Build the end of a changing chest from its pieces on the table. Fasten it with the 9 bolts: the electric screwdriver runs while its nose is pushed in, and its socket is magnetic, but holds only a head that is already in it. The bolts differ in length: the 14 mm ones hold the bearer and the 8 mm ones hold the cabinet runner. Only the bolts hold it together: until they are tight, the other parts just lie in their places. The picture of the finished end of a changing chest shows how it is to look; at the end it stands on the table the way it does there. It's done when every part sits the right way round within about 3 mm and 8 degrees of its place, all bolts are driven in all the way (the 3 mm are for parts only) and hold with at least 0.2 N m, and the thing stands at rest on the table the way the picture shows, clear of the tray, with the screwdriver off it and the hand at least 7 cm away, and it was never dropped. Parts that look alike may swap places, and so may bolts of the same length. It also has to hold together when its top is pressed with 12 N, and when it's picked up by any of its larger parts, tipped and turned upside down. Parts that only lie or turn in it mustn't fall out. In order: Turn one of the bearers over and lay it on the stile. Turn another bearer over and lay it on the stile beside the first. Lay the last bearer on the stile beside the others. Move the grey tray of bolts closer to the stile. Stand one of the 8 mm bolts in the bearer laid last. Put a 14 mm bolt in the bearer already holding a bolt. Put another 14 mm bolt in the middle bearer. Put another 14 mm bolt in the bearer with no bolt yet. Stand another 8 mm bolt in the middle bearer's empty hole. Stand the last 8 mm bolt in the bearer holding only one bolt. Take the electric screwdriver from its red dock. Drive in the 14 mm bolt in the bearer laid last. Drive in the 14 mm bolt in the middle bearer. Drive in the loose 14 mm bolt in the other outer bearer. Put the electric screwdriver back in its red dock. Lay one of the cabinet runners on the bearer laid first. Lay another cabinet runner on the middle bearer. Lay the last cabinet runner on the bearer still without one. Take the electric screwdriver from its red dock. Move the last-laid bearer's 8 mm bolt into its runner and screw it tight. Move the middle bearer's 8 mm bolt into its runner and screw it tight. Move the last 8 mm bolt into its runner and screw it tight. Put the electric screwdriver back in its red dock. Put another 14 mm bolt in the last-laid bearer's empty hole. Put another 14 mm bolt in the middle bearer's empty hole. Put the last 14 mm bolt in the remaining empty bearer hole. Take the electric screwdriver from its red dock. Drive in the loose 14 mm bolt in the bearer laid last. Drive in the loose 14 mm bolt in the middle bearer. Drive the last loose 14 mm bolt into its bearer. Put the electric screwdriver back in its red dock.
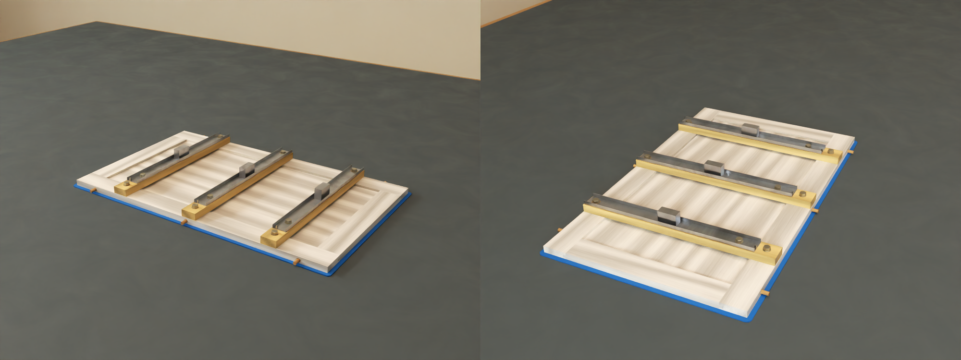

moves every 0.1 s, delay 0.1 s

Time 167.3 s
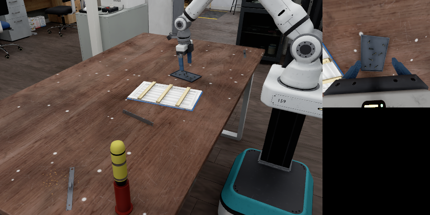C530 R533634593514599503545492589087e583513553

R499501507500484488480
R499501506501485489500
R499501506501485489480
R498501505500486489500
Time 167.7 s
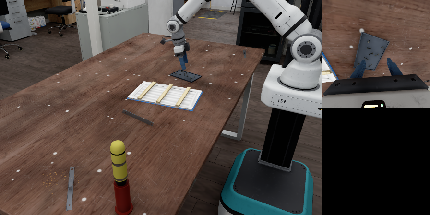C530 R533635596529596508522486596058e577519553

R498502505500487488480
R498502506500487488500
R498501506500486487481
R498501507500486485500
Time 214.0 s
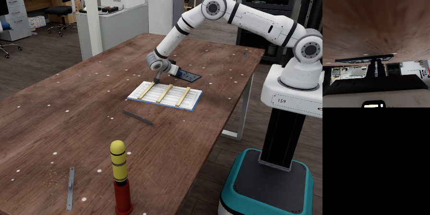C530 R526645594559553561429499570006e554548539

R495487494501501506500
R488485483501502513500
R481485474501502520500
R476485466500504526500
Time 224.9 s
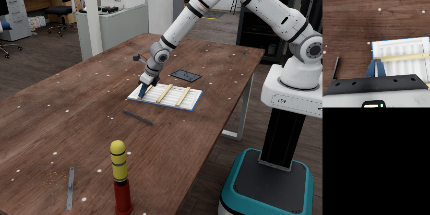C530 R476642524463592515537500593006e563522513

R500502500
R500502500
R500502500
hold
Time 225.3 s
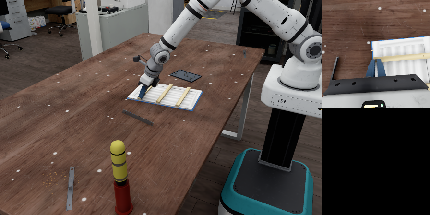C530 R476643524463592515537500593006e562522513

R500501500
R500502500
hold
hold
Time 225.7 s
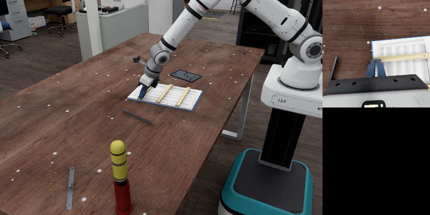C530 R476644524463592515537500593006e562523513

hold
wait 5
R500500500500500500509
hold
hold
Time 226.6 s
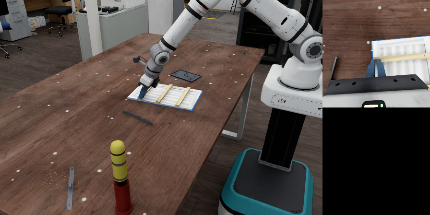C530 R476644524463592515538500593007e562523513

hold
R500498500
R500492500
R499487500
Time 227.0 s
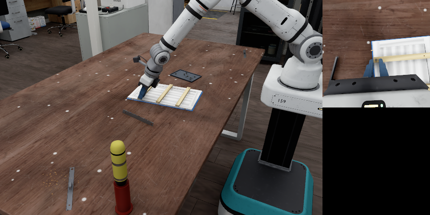C530 R476644524463592515537500593015e562523513

R499486500
R499489501
R500493501
hold
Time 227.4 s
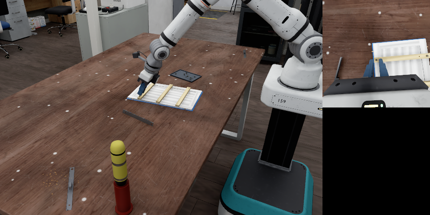C530 R476638524463592515537500593015e564520513

hold
hold
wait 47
R501499501500499499500
R506496506503496498500
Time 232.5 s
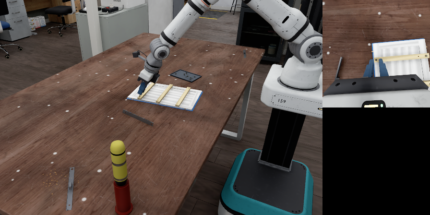C530 R476638524463592515537500593015e564520513

R512492512507492496500
R522490520513486492500
R528491527517482488500
R532493530520480485500
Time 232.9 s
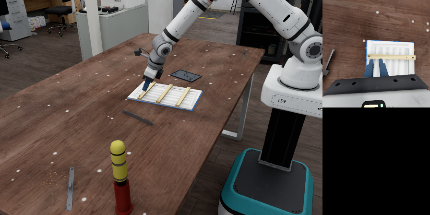C530 R482635530468592522523485596015e567517514

R532495531520480484503
R532496530520480483500
R532497529519480483500
R533497528519480482500
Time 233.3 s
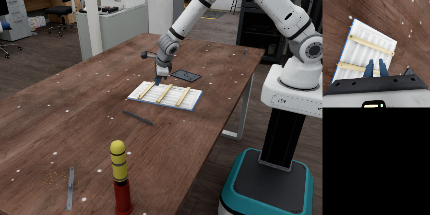C530 R496634542480590540489458590018e570513515

R534498528519480481495
R532500528519481481500
R531501529518481480500
R531502529518481480500
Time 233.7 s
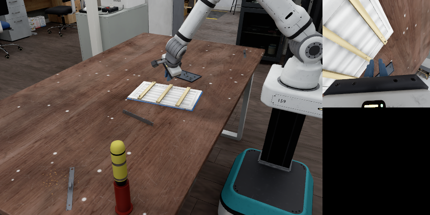C530 R509633554488581557453444569013e571511516

R532503529517481479500
R531503528517482479500
R531503528516482478500
R532502528516482477500
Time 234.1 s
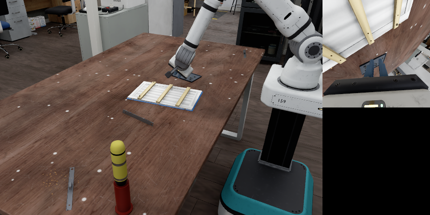C530 R522635565493568573423450539013e570513518

R534502528515482477500
R534504529514483477500
R533507529513484477500
R530509527511486479500
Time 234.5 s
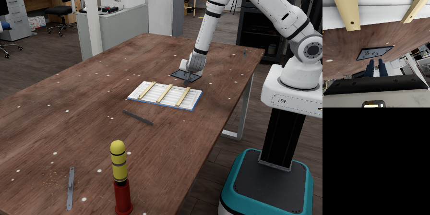C530 R536636577493555584404474508013e569515522

R525510523509488482500
R518510517506492487500
R510509510503495492500
R504505504501498496500
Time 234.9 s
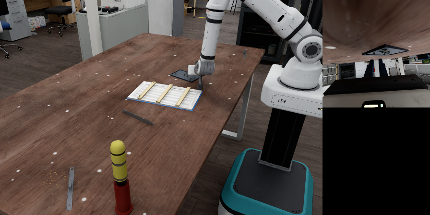C530 R545640586491547588400497492013e566521530

hold
hold
hold
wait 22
R500502500
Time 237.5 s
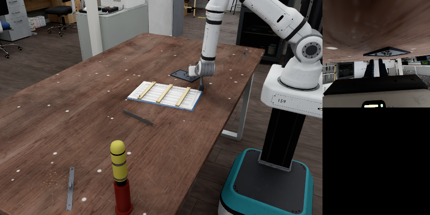C530 R546641587491547588400499491013e565522531

R499504500
R499506500
R500506500
R500506500
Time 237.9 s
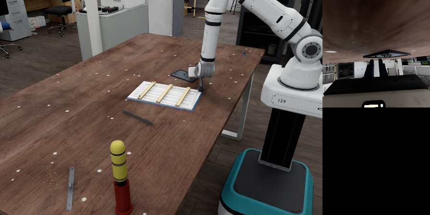C530 R545643587491547588400499491013e564523531

R500504500
R500503500
R500502500
R500502500
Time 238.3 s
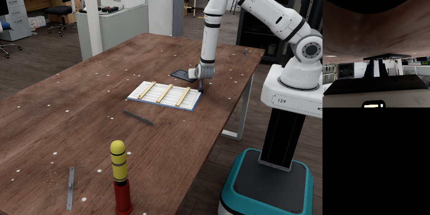C530 R545644587491547588400499491013e563525531

hold
hold
R499500500500500500496
hold
R500500500500500500496
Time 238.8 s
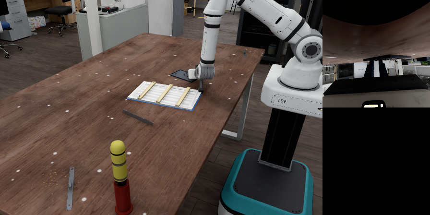C530 R545645587491547588400499491013e563525531

R500500500500500500497
hold
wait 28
R500498499
R498493497500501502500
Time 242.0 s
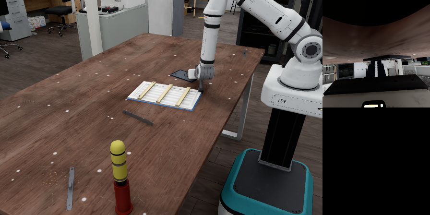C530 R545645587491547588400499491006e563526531

R496486494499503505500
R490483484495508512500
R483483473491512518500
R478486467488515522500
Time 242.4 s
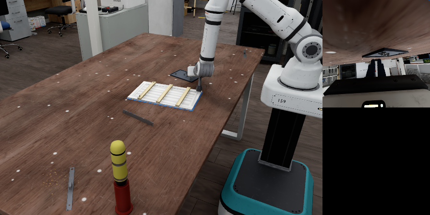C530 R543640584492548587400491496006e565521528

R476489466486517523500
R477491467485518524500
R477492466485519523500
R478494466484519522500
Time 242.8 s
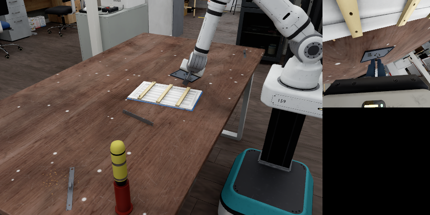C530 R534636570494561579410462523006e570513519

R477495465483519521500
R477496466483519521500
R477497466482520521500
R478499467482520520500
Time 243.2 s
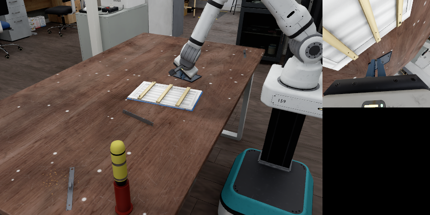C530 R525633555492576565436447555006e574508515

R479500468482520519500
R478502467481521518500
R477502467481521517500
R476502467481521516500
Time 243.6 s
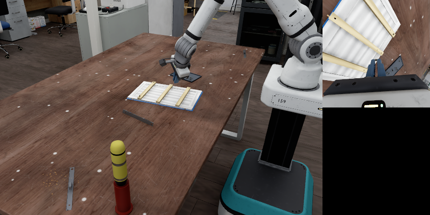C530 R515633542486587547471451582006e577506512

R476502466480522516500
R477503465480522515500
R478505466480522514500
R480507469482520511500
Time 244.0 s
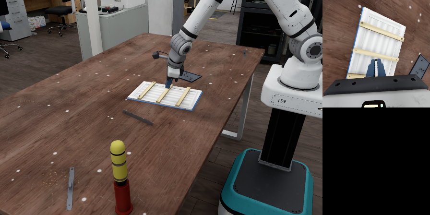C530 R505634528478593528508473596006e576506511

R482509473485518509500
R487510480489513506500
R493510487493507503500
R496506494496503501500
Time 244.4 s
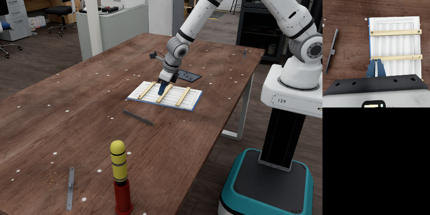C530 R498637517471595514535496594006e573509509

R499503498
hold
hold
hold
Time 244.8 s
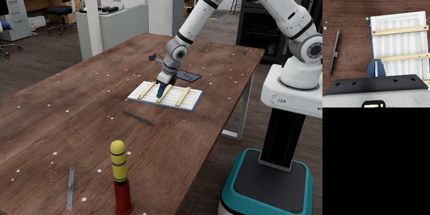C530 R497639515470595512537500593006e572510509

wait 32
R501502500
R502504500
R502506499
R501505499
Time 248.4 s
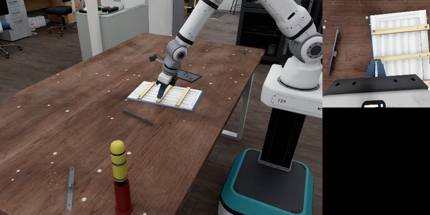C530 R497640515470595512537500593006e572510509

hold
hold
R500500500
R500501500
R500502500
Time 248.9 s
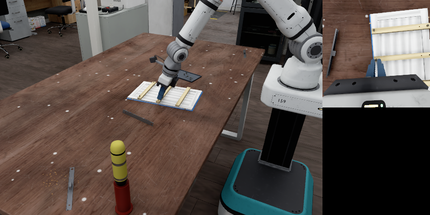C530 R498641515470595512537500593006e571511509

R500503500
R500503500
hold
R500503500
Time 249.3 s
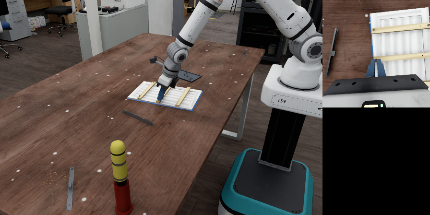C530 R498642515470595512537500593006e571512509

R500500500
hold
hold
hold
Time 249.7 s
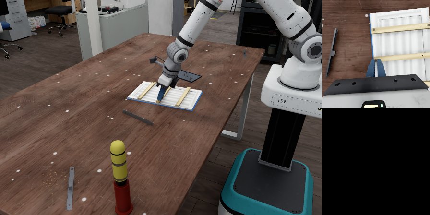C530 R498642515470595512537500593006e571512509

hold
hold
hold
hold
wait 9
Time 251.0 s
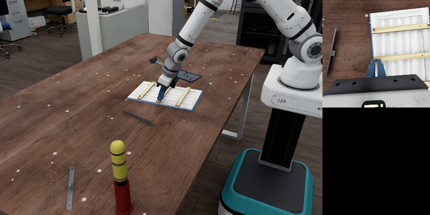C530 R498642515470595512537500593006e571512509

hold
hold
hold
hold
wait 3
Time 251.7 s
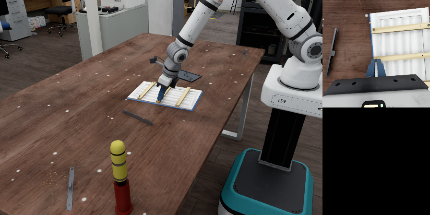C530 R498642515470595512537500593006e571512509

hold
hold
R500499500
R500498501
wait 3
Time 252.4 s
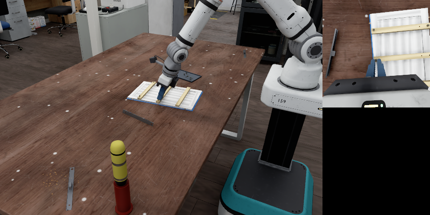C530 R498641515470595512537500593006e571511509

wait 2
R500501500
R500502500
R500502500
R500502500
R500502500
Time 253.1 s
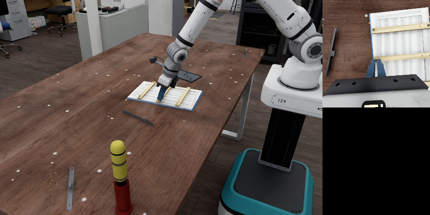C530 R498642515470595512537500593006e571512509

R500502500
R500502500
R500502500
R499502500
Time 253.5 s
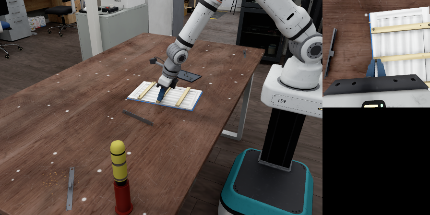C530 R498643515470595512537500593006e570512509

R499502500
R500502501
R500502500
hold
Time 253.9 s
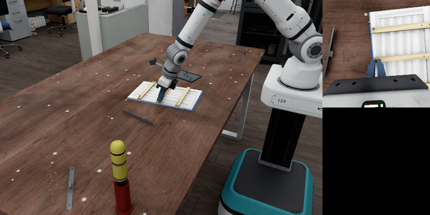C530 R497644515470595512537500593006e570513509

R500501500
hold
hold
hold
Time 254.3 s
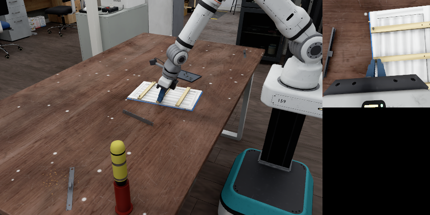C530 R497644515470595512537500593006e569513509

hold
hold
hold
R500501500500500500509
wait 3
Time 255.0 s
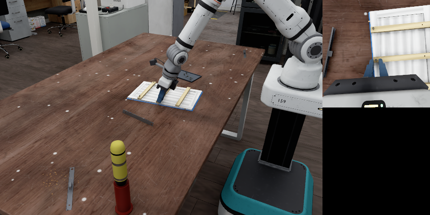C530 R497644515470595512537500593015e569513509

R500498501
R500492501
R500486500
R500485499
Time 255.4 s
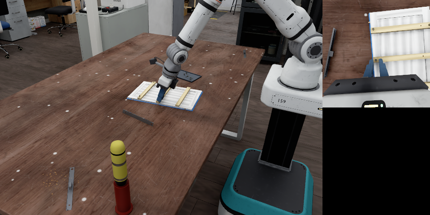C530 R497642516470595512537500593015e570512509

R500488499
hold
hold
R500500500
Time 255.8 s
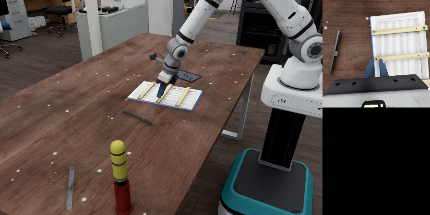C530 R497638515470595512537500593015e573510509

hold
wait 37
R502497505500502499500
R505493512501505497500
R510490523500511493500
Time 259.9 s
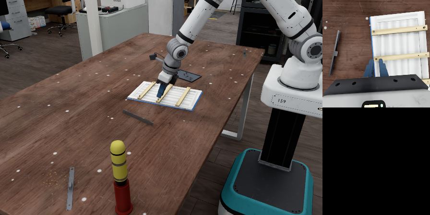C530 R498638516471595512538500593015e573509509

R514491533499516489500
R518493541497520485500
R521494544495522483500
R522497545492524483500
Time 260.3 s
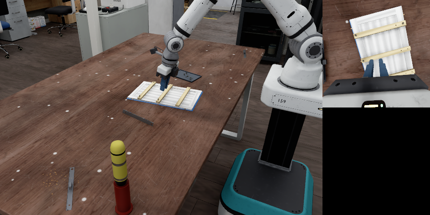C530 R503634528487598515555494583015e574509515

R521501547490524484503
R521504547488523484500
R522504545486522485500
R522503544483522487500
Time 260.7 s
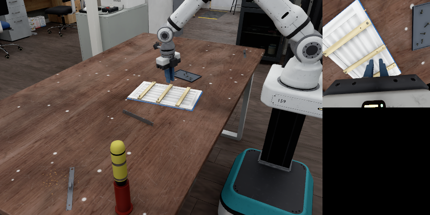C530 R511634547513599501578489562015e571514529

R521502545482522489503
R520502544480521490503
R521502541479519492495
R520502540478518494500
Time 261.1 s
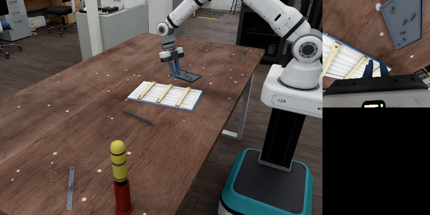C530 R520635565525592470591488539018e571524549

R519502541477517496500
R519504541476516498500
R520507540476515500500
R518509537478513502500
